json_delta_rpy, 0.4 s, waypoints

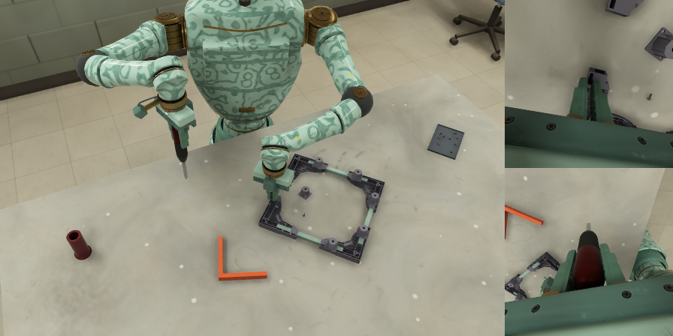R 521 -199 282, 0 0 -100, -80 -60 0, 32. L 537 55 34, -1 0 -100, 45 89 0, 6. Base. Camera 1340 -66 1086, -66 5 -75, 7 100 0

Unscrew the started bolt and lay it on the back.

{"right": {"position": {"x": 0.4, "y": 0.2, "z": 1.4}, "grip": 0.00}, "left": {"position": {"x": -0.3, "y": 1.1, "z": -0.6}, "rotation": {"roll": 0.0, "pitch": 0.0, "yaw": 42.9}}, "base": {"forward": 0.0, "left": -0.1, "turn_left": 0.0}}
